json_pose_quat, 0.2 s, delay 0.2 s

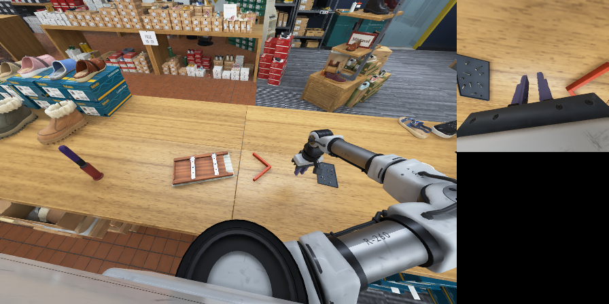R 691 -262 84, -1 0 -100, -35 94 0, 19. Base. Head 9 50. Camera 246 12 705, 64 10 -77, 16 -99 0
{"arm": {"position": [0.691, -0.262, 0.084], "rotation": [0.004, 0.177, -0.984, 0.001], "gripper": 0.019}, "base": [0.000, 0.000, 0.000], "head": [0.156, 0.872]}

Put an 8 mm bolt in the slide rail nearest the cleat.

{"arm": {"position": [0.691, -0.263, 0.084], "rotation": [0.005, 0.178, -0.984, 0.001]}, "base": [0.002, -0.056, 0.000]}
